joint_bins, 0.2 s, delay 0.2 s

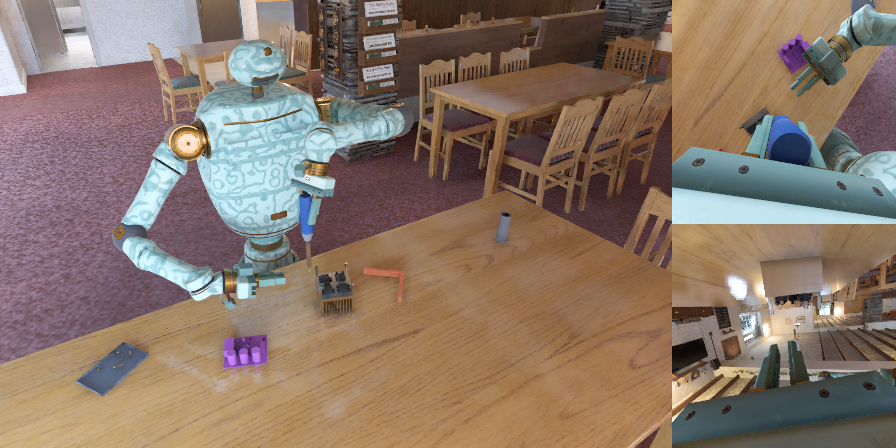R joints 22 47 -35 99 143 -54 100, 452 -131 145, 23 96 -16, -97 22 -10, 13. L joints 107 18 -88 102 120 -87 41, 453 -42 312, 12 -32 -94, -94 -35 0, 32. Torso joints 319. Base. Camera 1409 -492 930, -74 42 -52, 50 86 -2

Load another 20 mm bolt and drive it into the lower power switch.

125 139 138 127 119 110 94 29 126 139 127 142 124 130 130 0 128 128 128 128
